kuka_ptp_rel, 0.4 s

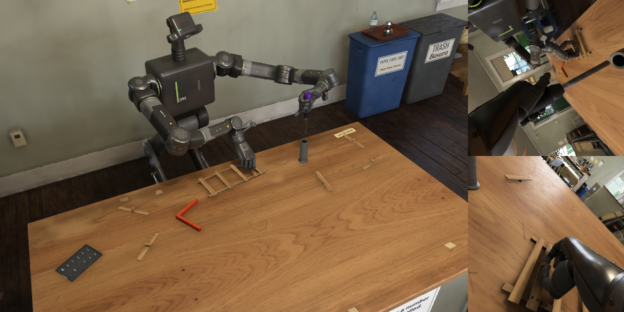R joints 73 0 -102 97 32 -91 105, 402 107 779, -1 0 -100, 100 -4 -1, 0, tips 18 36 106, 19 55 107, 7 44 66, -10 42 59, -21 41 54. L joints 55 61 -30 73 -46 86 29, 534 340 1049, 73 -60 -34, 65 76 6, 0, tips 63 -97 79, 21 -39 86, 5 -32 75, -10 -29 68, -29 -45 75. Torso joints 269. Base. Camera 1680 -773 2001, -68 43 -59, 56 83 -5

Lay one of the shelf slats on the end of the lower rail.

R: PTP_REL {A1 -0.72, A2 -0.04, A3 -0.49, A4 -0.49, A5 -0.74, A6 0.47, A7 0.19}
